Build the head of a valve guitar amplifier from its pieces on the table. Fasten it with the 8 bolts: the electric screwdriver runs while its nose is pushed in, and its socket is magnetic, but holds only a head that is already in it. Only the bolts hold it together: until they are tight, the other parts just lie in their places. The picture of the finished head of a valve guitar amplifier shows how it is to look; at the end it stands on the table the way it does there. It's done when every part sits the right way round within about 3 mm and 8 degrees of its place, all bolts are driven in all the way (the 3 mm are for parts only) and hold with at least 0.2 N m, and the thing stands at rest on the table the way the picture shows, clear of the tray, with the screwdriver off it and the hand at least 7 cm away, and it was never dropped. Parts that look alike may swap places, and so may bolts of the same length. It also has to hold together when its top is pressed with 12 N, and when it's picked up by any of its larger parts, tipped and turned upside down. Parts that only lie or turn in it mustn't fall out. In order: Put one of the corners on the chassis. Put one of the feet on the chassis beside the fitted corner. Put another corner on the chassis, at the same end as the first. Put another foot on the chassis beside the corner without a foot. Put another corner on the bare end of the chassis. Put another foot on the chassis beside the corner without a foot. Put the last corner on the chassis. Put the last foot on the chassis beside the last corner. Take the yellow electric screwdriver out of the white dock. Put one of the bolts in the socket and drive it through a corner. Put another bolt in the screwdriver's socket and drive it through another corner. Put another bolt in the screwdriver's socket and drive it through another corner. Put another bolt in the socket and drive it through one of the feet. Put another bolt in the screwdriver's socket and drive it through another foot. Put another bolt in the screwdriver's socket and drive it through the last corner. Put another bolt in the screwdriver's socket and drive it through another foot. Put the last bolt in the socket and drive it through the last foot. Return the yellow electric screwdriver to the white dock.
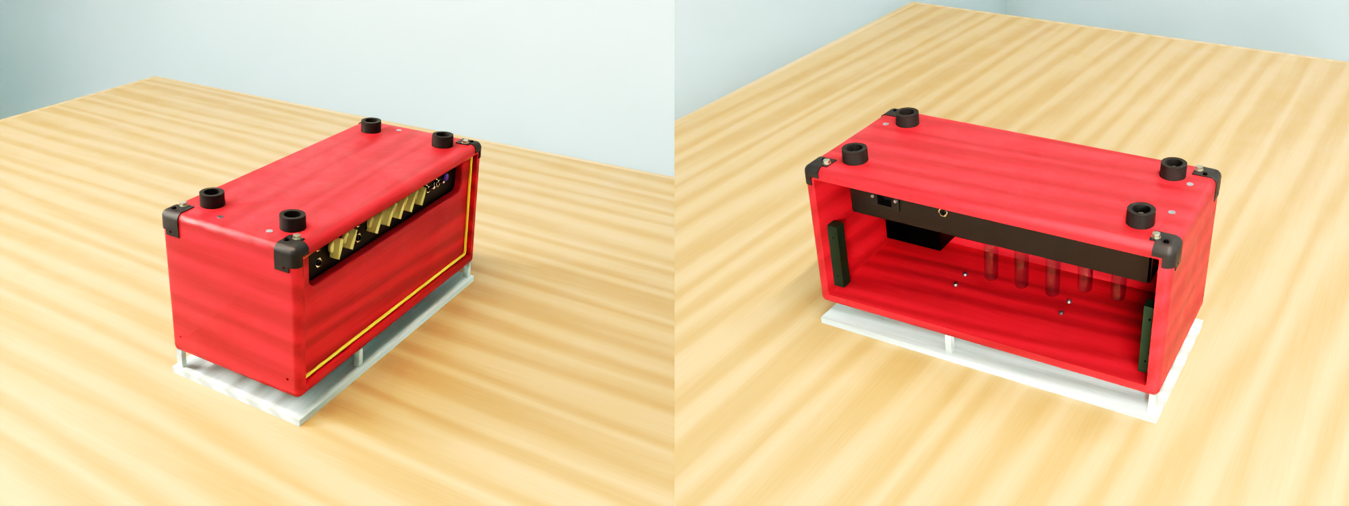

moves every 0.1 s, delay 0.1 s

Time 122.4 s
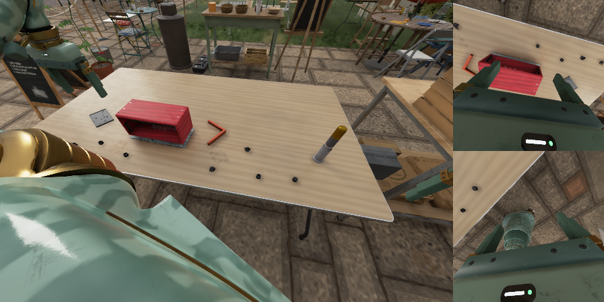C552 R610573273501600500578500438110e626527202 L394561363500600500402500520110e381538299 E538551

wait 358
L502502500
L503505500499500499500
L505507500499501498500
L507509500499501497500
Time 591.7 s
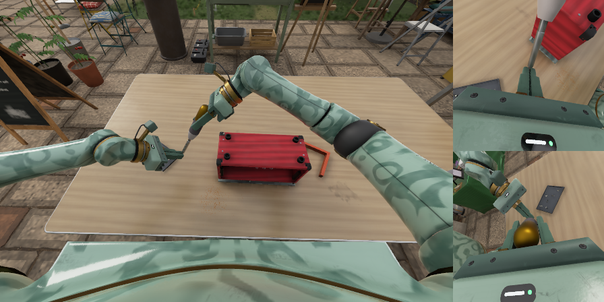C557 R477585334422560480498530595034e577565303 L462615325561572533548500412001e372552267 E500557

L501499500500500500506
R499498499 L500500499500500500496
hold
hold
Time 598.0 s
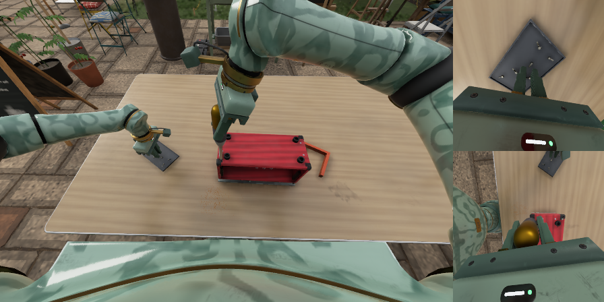C557 R496567312466594495485500599034e585532308 L427639340500600500484500401011e388550290 E500557

hold
hold
hold
hold
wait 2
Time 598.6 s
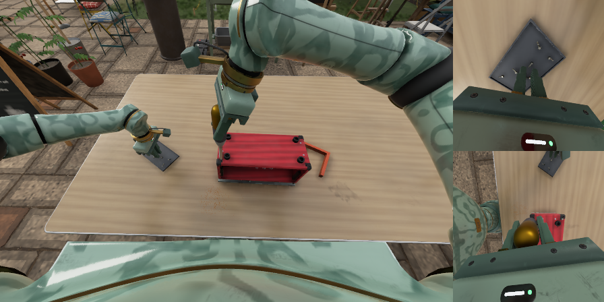C557 R496567312466594495485500599034e585532308 L427639340500600500484500401011e388550290 E500557

hold
hold
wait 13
R500500500
R500502500501500500500
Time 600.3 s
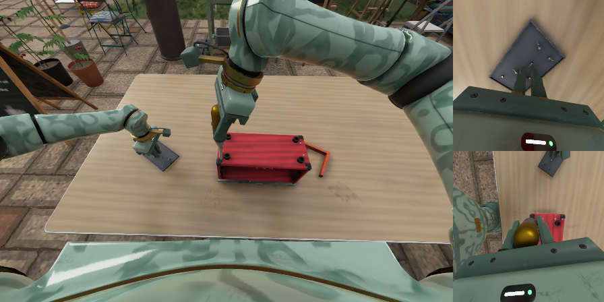C557 R496567312466594495485500599034e585532308 L427639340500600500484500401011e388550290 E500557

R500504500
R500505500
R500504500
R500502500
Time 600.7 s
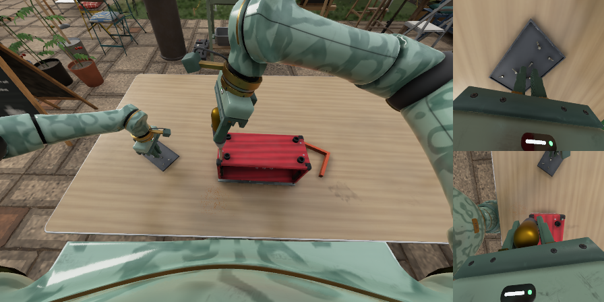C557 R496569312466594495485499599034e585534308 L427639340500600500484500401011e388550290 E500557

R500500499
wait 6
R501499499
R501501499
R500502499
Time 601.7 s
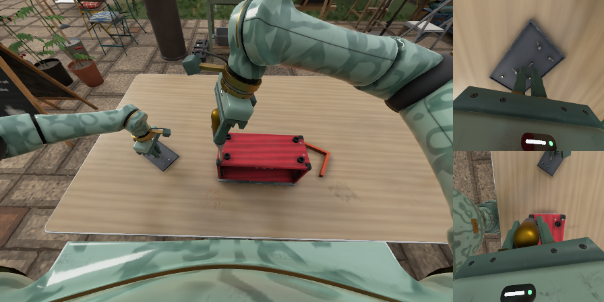C557 R496570312466594495485499599034e585534308 L427639340500600500484500401011e388550290 E500557

R500502500
R500501499
R500501499
R500501499
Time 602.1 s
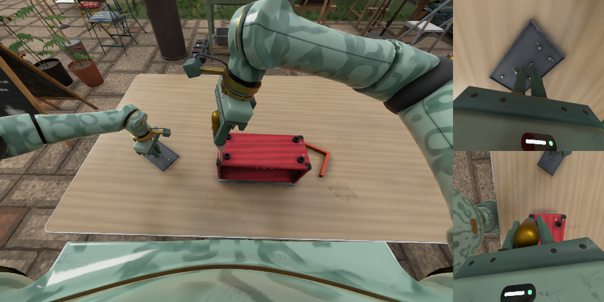C557 R496571312466594495485500599034e585535308 L427639340500600500484500401011e388550290 E500557

R500502499
R500502499
R500499499
hold
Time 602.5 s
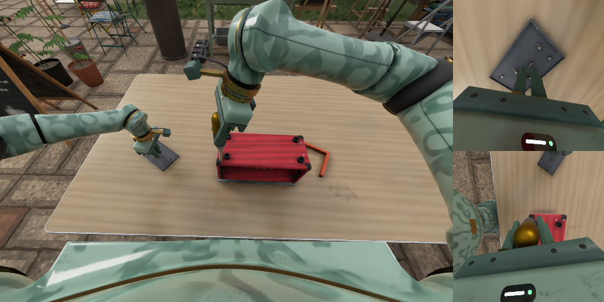C557 R496572312466594496485499599034e585536308 L427639340500600501484500401011e388550290 E500557

R500499500
hold
hold
hold
hold
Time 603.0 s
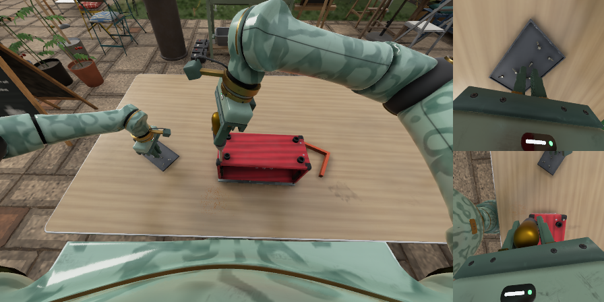C557 R496572312466594495485500599034e585536308 L427639340500600500484500401011e388550290 E500557

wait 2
R499500499
R499501499
R499502499
R500504499
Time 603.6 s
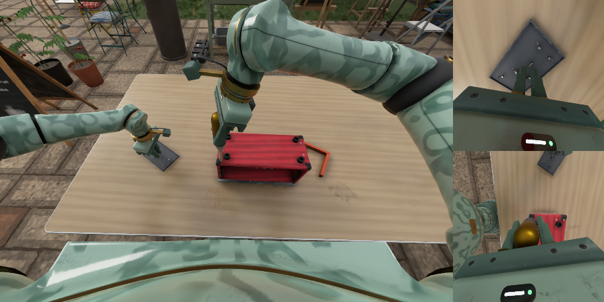C557 R496572312466594495485499599034e585536308 L427639340500600501484500401011e388550290 E500557

R500504499
R500504499
R500503500
hold
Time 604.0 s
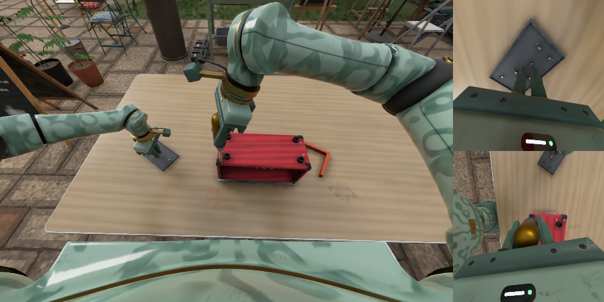C557 R496573312466594496485499599034e585536308 L427639340500600501484500401011e388550290 E500557

hold
R500503500
hold
hold
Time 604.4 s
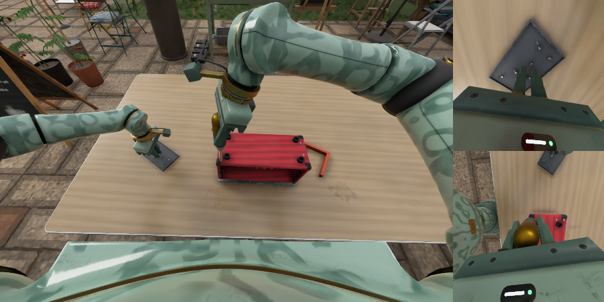C557 R496573312466594495485499599034e585536308 L427639340500600500484500401011e388550290 E500557

hold
R500504500
R499504500
R499504500
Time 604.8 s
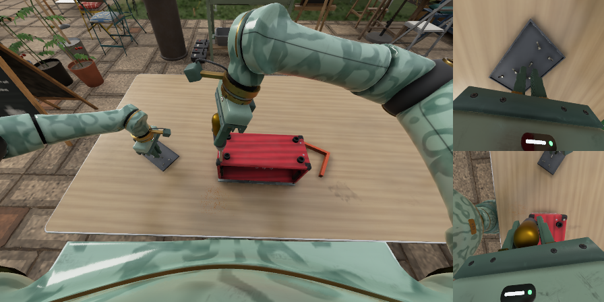C557 R496573312466594495485499599034e585536308 L427639340500600501484500401011e388550290 E500557

hold
hold
hold
R500504499
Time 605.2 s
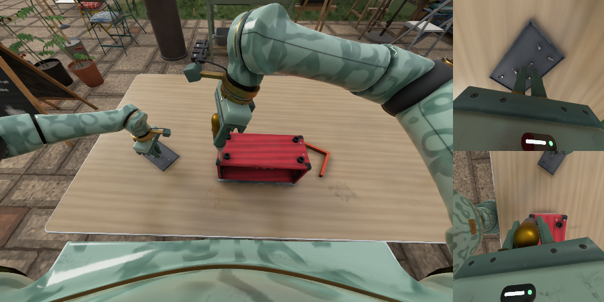C557 R496573312466594495485500599034e585536308 L427639340500600501484500401011e388550290 E500557

hold
hold
R500504500
hold
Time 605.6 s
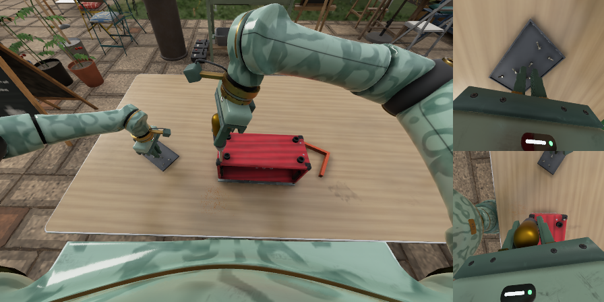C557 R496573312466594495485499599034e585536308 L427639340500600501484500401011e388550290 E500557

hold
hold
R499505500
hold
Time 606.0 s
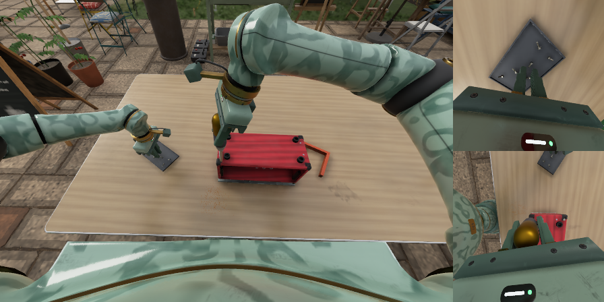C557 R496573312466594495485499599034e585536308 L427639340500600501484501401011e388550290 E500557

hold
hold
hold
hold
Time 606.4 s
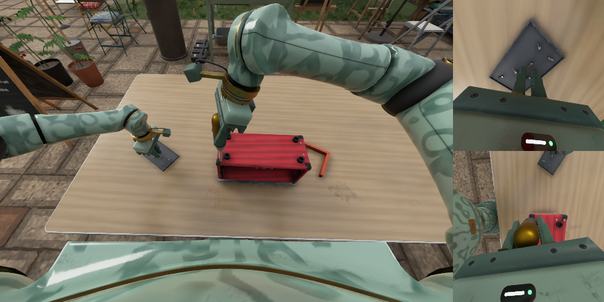C557 R496573312466594495485499599034e585536308 L427639340500600501484501401011e388550290 E500557

R500505499
hold
hold
hold
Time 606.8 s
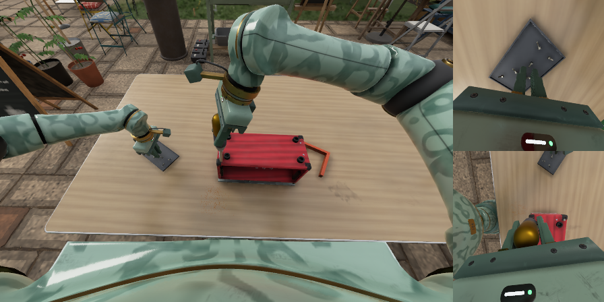C557 R496574312466594496485499599034e585537308 L427639340500600500484500401011e388550290 E500557

hold
hold
R499504500
hold
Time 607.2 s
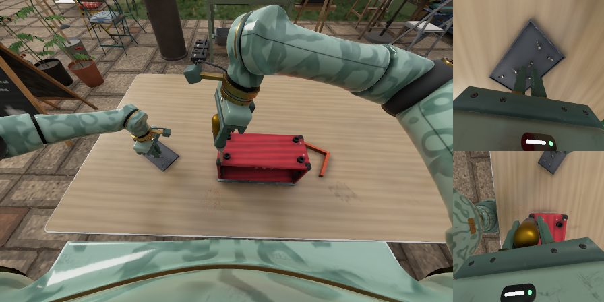C557 R496574312466594495484500599034e585536308 L427639340500600501484500401011e388550290 E500557

hold
hold
R498504499
hold
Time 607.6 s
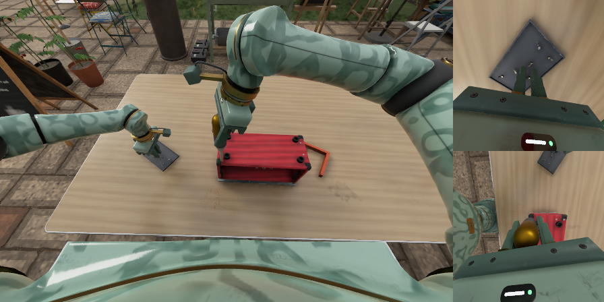C557 R496574312467594496484499599034e585536308 L427639340500600501484501401011e388550290 E500557

hold
hold
hold
hold
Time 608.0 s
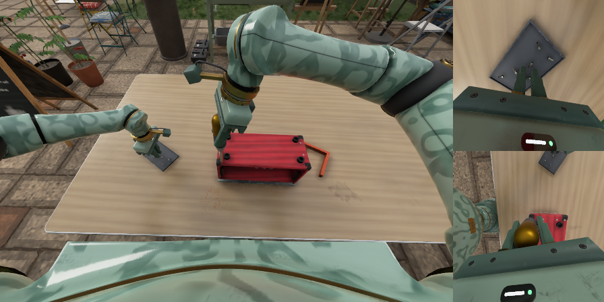C557 R496574312466594494484500599034e585537308 L427639340500600501484500401011e388550290 E500557

R499505499
hold
hold
hold
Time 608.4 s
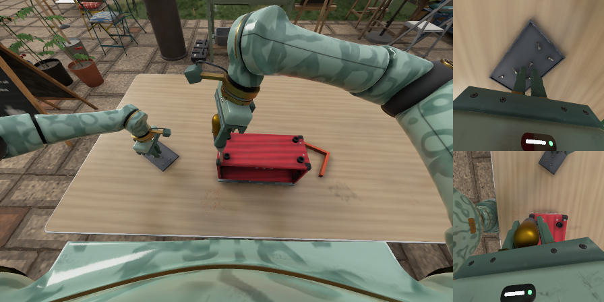C557 R496574312466594494484500599034e585537308 L427639340500600501484500401011e388550290 E500557

hold
hold
R498505499
hold
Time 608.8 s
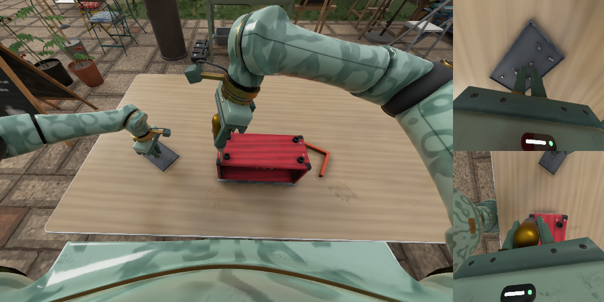C557 R496574312466594494484500599034e585537308 L427639340500600500484500401011e388550290 E500557

hold
hold
hold
hold
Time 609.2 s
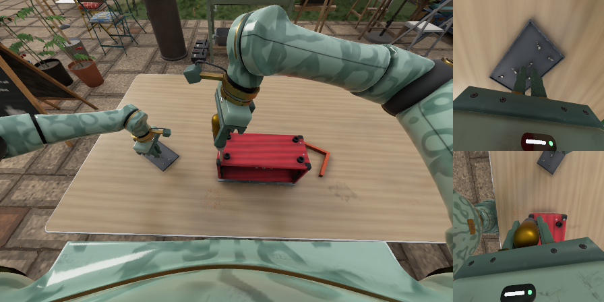C557 R496574312466594496485499599034e585536308 L427639340500600501484501401011e388550290 E500557

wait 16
R499503500
R499500500
R499494500
R499487499
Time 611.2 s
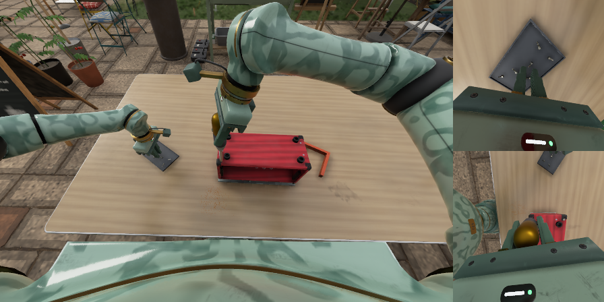C557 R496573312466594495485500599034e585536308 L427639340500600500484500401011e388549290 E500557

R499483499
R500481500
R500487500
hold
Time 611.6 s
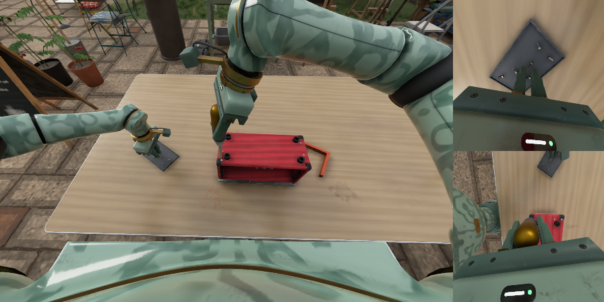C557 R496566313465594495485499599034e585532308 L427639340500600501484500401011e388549290 E500557

hold
hold
hold
hold
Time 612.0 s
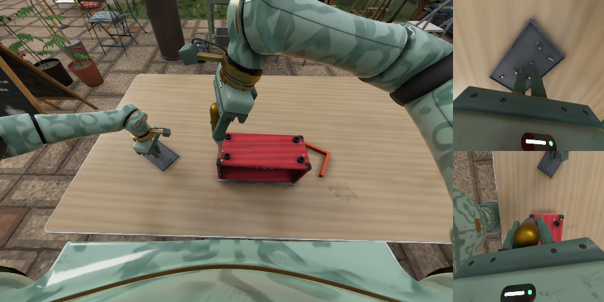C557 R495566312466594495485499599034e584531308 L427639340500600500484500401011e388549290 E500557

hold
hold
hold
R500498499
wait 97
R501501499
R502504499
R502508499
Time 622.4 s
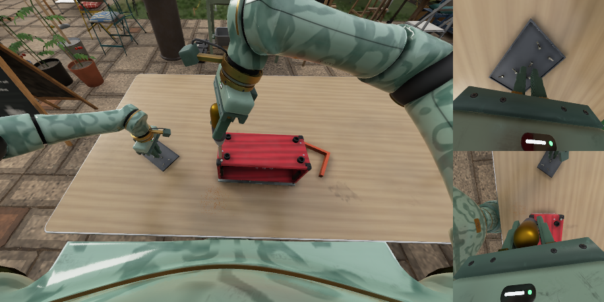C557 R496567312466594495485499599034e584531308 L427639340500600500484500401011e388550290 E500557

R501510499
R501509499
R501506499
hold
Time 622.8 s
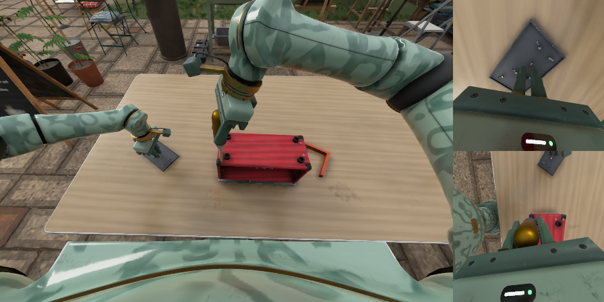C557 R496571312466594495485500599034e585534308 L427639340500600500484500401011e388550290 E500557

R500500499
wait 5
R501498500
R501499500
R501500500
R500501500
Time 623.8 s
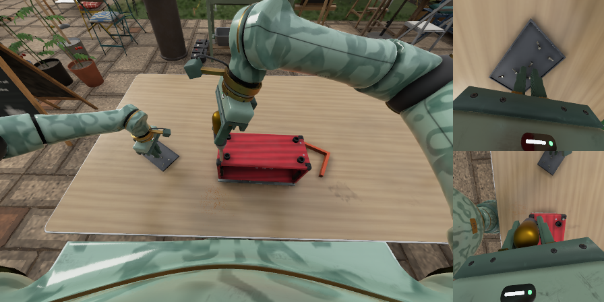C557 R496572312466594495485499599034e585535308 L427639340500600500484500401011e388550290 E500557

R500501499
R500501499
hold
R500501500
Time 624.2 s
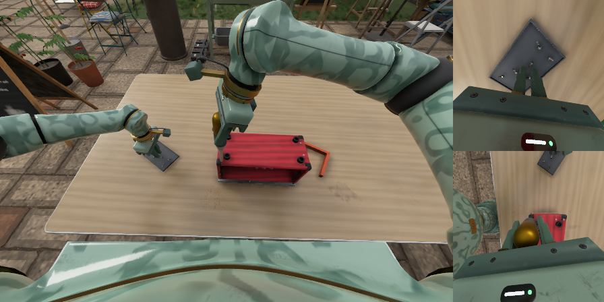C557 R496573312466594495485499599034e585535308 L427639340500600500484500401011e388550290 E500557

R500502500
R500499499
hold
hold
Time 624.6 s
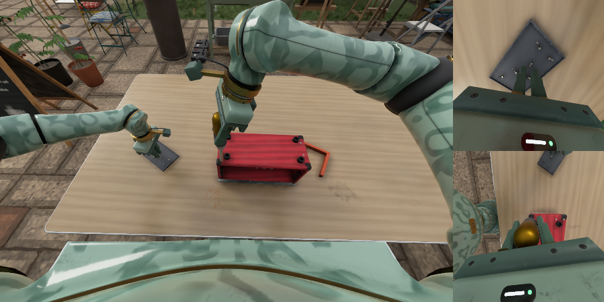C557 R496573312466594495485499599034e585535308 L427639340500600500484500401011e388550290 E500557

hold
hold
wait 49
R501499500
R501500500
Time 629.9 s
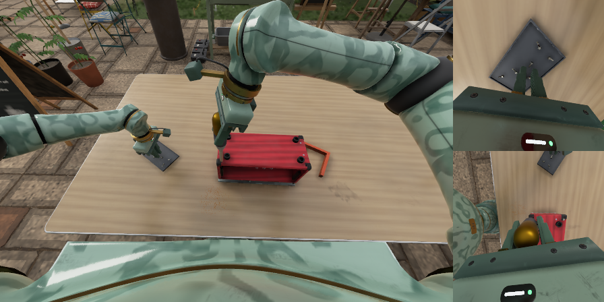C557 R496573312466594495485499599034e585535308 L427639340500600500484500401011e388550290 E500557

R501501500
R501503499
R501504499
R500504499
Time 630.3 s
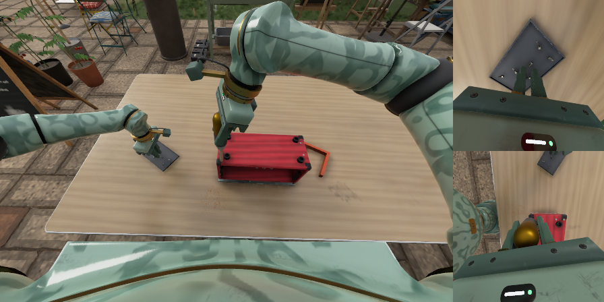C557 R496573312465594495485499599034e586536308 L427639340500600501484500401011e388550290 E500557

hold
hold
hold
hold
